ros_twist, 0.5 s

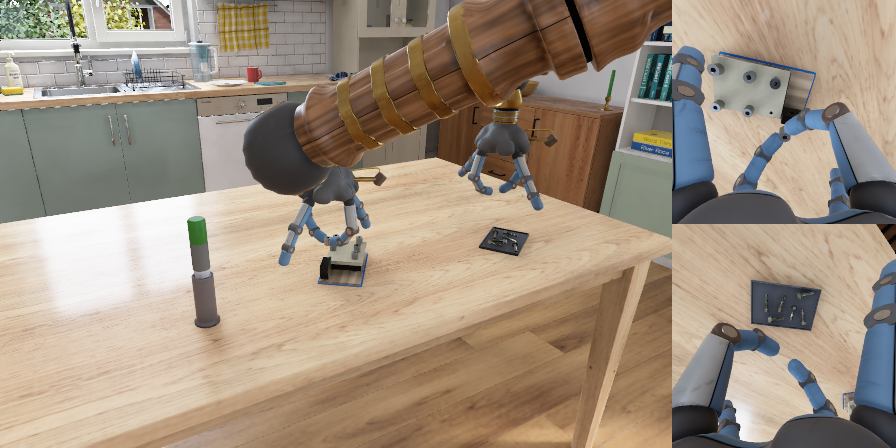R 570 -390 129, 0 0 -100, 38 92 0, 24, tips 0 -22 163, 144 0 159, 0 22 163, -144 0 160. L 724 49 79, -1 1 -100, -100 -7 1, 11, tips 0 15 163, 132 0 168, 0 -16 163, -131 0 168. Base. Camera 19 726 524, 66 -65 -38, -70 -71 0

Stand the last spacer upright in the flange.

right_twist: {linear: {x: 0.000, y: 0.000, z: 0.000}, angular: {x: 0.00, y: 0.00, z: 0.00}}
right_gripper: {position: 0.023}
right_thumb: {thumb_x: 0.000, thumb_y: 0.000, thumb_z: 0.000}
right_index: {index_x: 0.000, index_y: 0.000, index_z: 0.000}
right_middle: {middle_x: 0.000, middle_y: 0.000, middle_z: 0.000}
right_ring: {ring_x: 0.000, ring_y: 0.000, ring_z: 0.000}
left_twist: {linear: {x: 0.017, y: -0.028, z: -0.025}, angular: {x: -0.01, y: 0.00, z: 0.19}}
left_gripper: {position: 0.000}
left_thumb: {thumb_x: 0.000, thumb_y: 0.000, thumb_z: 0.000}
left_index: {index_x: 0.000, index_y: 0.000, index_z: 0.000}
left_middle: {middle_x: 0.000, middle_y: 0.000, middle_z: 0.000}
left_ring: {ring_x: 0.000, ring_y: 0.000, ring_z: 0.000}
cmd_vel: {linear: {x: 0.000, y: 0.000}, angular: {z: 0.000}}
